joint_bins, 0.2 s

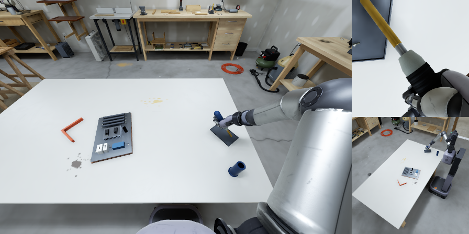R joints 133 23 -12 98 -111 41 -66, 562 -240 892, 90 20 -38, -42 64 -64, 0, tips 14 56 98, 18 61 105, 4 32 102, -10 44 100. Torso joints 737. Base. Head 0 50. Camera 129 -2 1406, 65 0 -76, 0 -100 0

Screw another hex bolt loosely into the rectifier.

131 132 129 128 136 124 147 0 128 128 128 128 128 128 128 128 128 128 128 128 127 128 128 128 128 128
